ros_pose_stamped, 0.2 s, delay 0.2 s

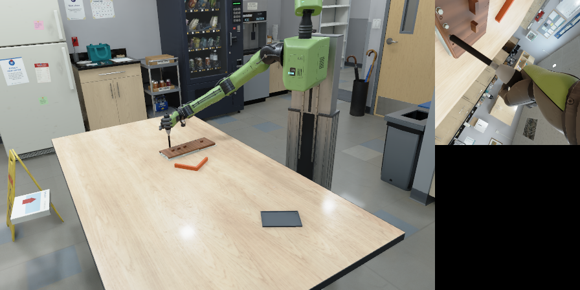R 499 -640 166, 80 -59 -4, 59 81 -3, 0, tips 35 64 103, 20 38 67, 5 37 66, -10 35 60. Base. Camera 1611 734 778, -70 -59 -40, -63 77 -4
pose: {position: {x: 0.4991, y: -0.6401, z: 0.1664}, orientation: {x: 0.216, y: 0.687, z: -0.225, w: 0.656}}
gripper: {position: 0.0000}
thumb: {thumb_x: 0.0352, thumb_y: 0.0643, thumb_z: 0.1027}
index: {index_x: 0.0198, index_y: 0.0380, index_z: 0.0671}
middle: {middle_x: 0.0052, middle_y: 0.0372, middle_z: 0.0663}
ring: {ring_x: -0.0098, ring_y: 0.0355, ring_z: 0.0597}
base: {forward: 0.0000, left: 0.0000, turn_left: 0.000}

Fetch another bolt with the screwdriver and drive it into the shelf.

pose: {position: {x: 0.4990, y: -0.6389, z: 0.1673}, orientation: {x: 0.212, y: 0.687, z: -0.222, w: 0.659}}
thumb: {thumb_x: 0.0347, thumb_y: 0.0652, thumb_z: 0.1015}
index: {index_x: 0.0204, index_y: 0.0444, index_z: 0.0583}
middle: {middle_x: 0.0061, middle_y: 0.0473, middle_z: 0.0594}
ring: {ring_x: -0.0098, ring_y: 0.0445, ring_z: 0.0527}
